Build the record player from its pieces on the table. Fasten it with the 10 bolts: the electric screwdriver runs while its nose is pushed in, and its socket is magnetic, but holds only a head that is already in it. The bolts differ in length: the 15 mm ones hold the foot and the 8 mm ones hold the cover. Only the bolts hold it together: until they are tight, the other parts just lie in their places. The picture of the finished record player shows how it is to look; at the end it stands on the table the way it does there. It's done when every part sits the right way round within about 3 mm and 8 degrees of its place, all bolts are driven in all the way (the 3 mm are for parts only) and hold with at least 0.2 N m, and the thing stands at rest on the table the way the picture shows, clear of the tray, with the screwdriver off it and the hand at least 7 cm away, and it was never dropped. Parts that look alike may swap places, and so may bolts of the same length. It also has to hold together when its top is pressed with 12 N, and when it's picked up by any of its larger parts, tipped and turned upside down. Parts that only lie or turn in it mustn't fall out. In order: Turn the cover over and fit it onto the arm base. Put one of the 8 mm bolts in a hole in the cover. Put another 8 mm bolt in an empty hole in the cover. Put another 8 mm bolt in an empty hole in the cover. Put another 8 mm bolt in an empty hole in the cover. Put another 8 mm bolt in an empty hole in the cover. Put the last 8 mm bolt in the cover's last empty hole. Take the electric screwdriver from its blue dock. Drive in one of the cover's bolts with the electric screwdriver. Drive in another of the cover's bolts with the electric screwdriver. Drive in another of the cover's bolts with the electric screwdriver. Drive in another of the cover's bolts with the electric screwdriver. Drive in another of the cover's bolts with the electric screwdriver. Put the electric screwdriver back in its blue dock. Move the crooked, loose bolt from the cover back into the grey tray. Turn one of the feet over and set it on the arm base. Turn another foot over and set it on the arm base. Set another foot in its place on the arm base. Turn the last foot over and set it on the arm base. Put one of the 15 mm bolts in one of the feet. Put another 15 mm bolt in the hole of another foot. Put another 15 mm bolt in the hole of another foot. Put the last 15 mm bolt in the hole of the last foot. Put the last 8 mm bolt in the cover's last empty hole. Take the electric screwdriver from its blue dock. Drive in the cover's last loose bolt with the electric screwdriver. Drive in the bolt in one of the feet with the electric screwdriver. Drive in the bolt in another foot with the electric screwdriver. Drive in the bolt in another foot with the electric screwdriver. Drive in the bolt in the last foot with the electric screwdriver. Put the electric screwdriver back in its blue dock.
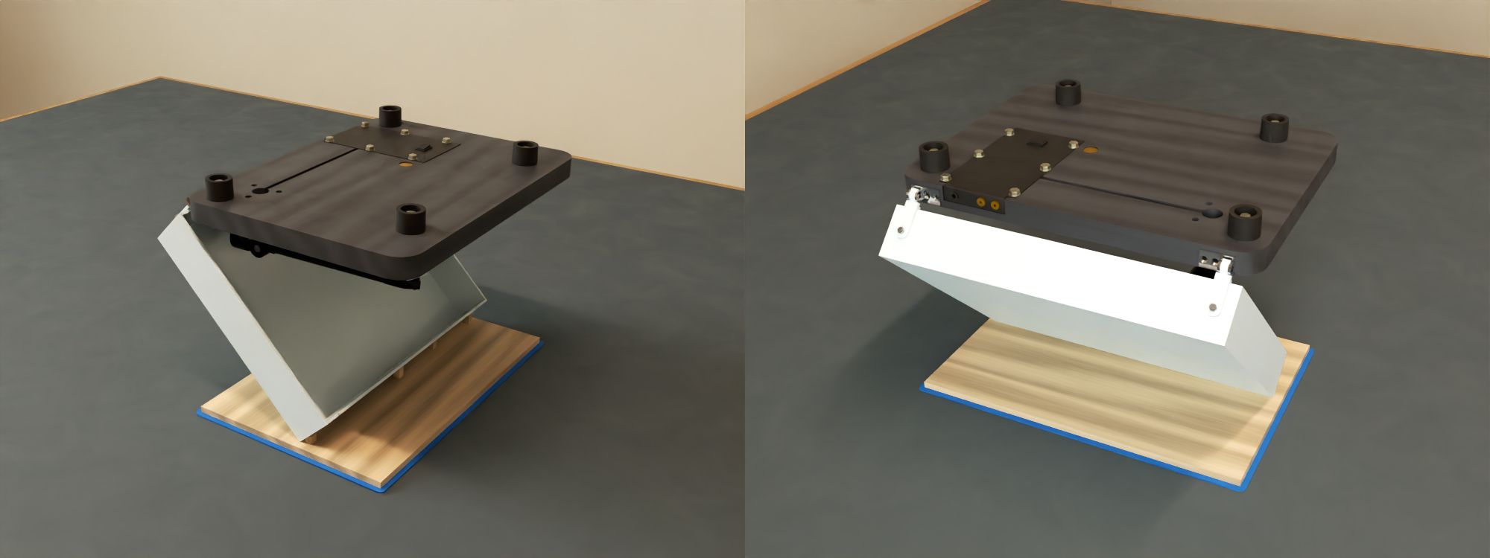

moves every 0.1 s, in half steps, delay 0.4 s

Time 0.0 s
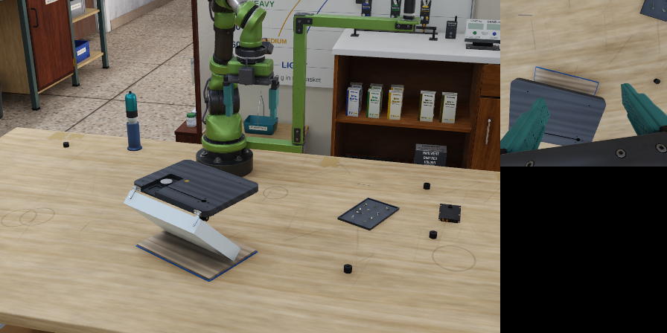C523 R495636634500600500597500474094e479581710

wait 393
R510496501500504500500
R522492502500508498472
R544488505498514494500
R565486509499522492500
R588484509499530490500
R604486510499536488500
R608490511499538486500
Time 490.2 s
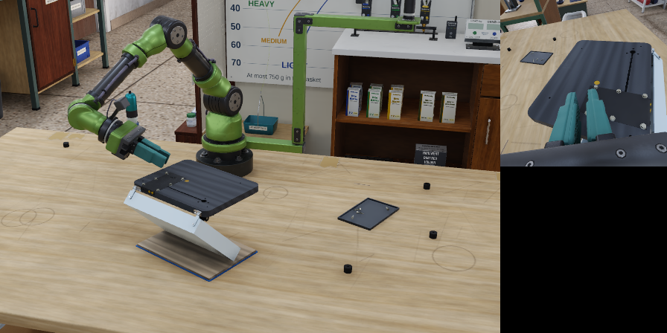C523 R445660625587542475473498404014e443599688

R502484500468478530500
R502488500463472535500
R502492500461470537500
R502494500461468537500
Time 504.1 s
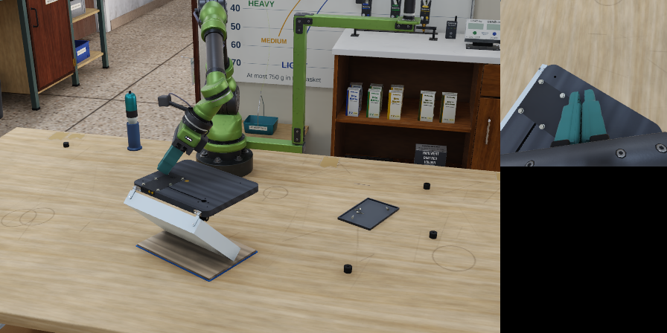C523 R443666625442581499499500600006e471586696

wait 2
R498498502
hold
R498496500
R498494500
R498494500
R498494500
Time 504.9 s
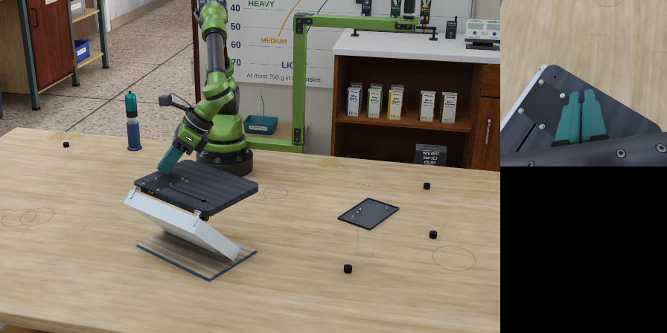C523 R443666625441581499499500600006e471586696

R498492500
R498492500
R498492500
hold
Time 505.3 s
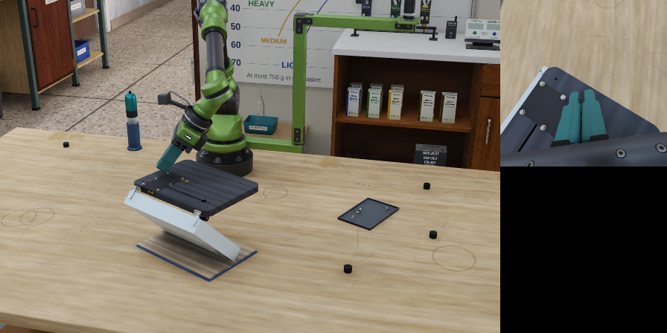C523 R442665625441581499499500600006e471586696

hold
hold
hold
hold
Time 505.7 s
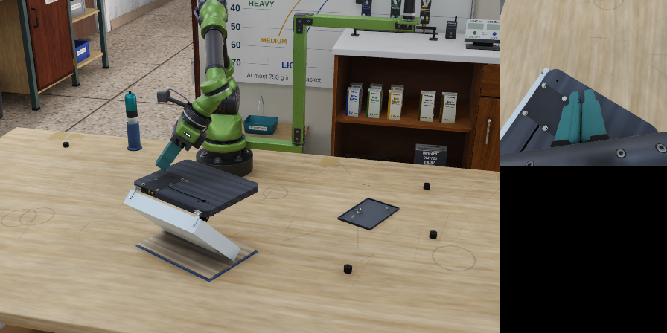C523 R442663625441581499499500600006e471586697

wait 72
R502494500
R504488502500502500500
R518476505496506498500
R535464509490510495500
R559460513485518491500
R581462518479526486500
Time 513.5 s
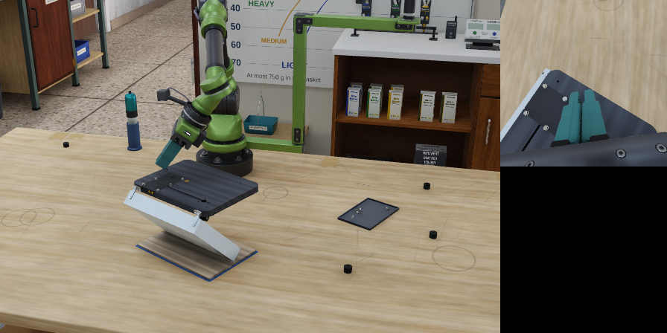C523 R442662625441581499499500600006e471586697

R597470522477530484500
R603480522477532484500
R607490523477532482500
R607496523477532482500
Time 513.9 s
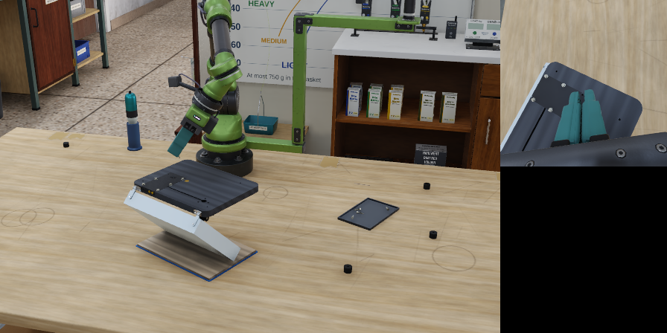C523 R452655627446584498510509599006e473584701

R608500525479534480500
R610502525481534480500
R612504527483532483500
R612510529483532483500
